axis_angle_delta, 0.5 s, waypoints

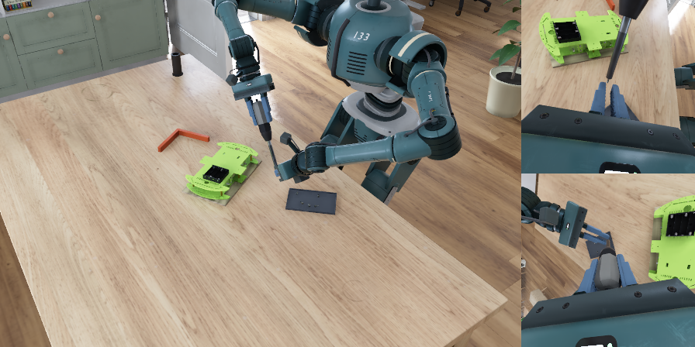R 427 15 242, -1 51 -86, 64 -66 -40, 31. L 422 108 111, 1 -74 -67, -100 -3 1, 10. Base. Camera 1107 1067 1017, -43 -67 -61, -84 54 0

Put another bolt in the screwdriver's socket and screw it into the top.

right position: 1.7 -2.5 1.1; rotation: -0.62 0.31 -0.72 15.8; gripper: 0.0
left position: -2.5 3.6 -1.5; rotation: 0.53 0.55 0.65 27.3
base: 0.0 0.0 0.0
